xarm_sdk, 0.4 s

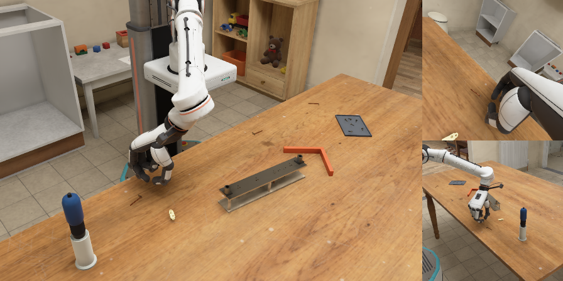R 519 -520 34, 12 -7 -99, -95 -29 -9, 0, tips 24 51 154, 26 83 156, 9 61 105, -14 57 93, -30 56 85. Base. Camera 1224 -973 717, -60 58 -55, 69 73 1
arm.set_servo_cartesian([518.7, -520.4, 33.5, -174.7, -5.6, -73.5])
arm.set_gripper_position(0)
arm.move_thumb(24.4, 50.8, 154.3)
arm.move_index(26.0, 82.8, 156.1)
arm.move_middle(9.1, 61.3, 105.1)
arm.move_ring(-13.7, 57.1, 93.4)
arm.move_little(-30.2, 55.6, 84.6)
base.move(0.0, 0.0, 0.0)

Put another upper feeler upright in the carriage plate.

arm.set_servo_cartesian([505.7, -536.9, 20.5, -179.7, -8.1, -71.3])
arm.move_thumb(24.5, 50.8, 154.3)
arm.move_index(25.9, 82.7, 156.1)
arm.move_middle(9.1, 61.5, 105.3)
arm.move_ring(-13.7, 57.1, 93.1)
arm.move_little(-29.8, 56.0, 84.3)
base.move(-0.1, 0.2, 0.0)
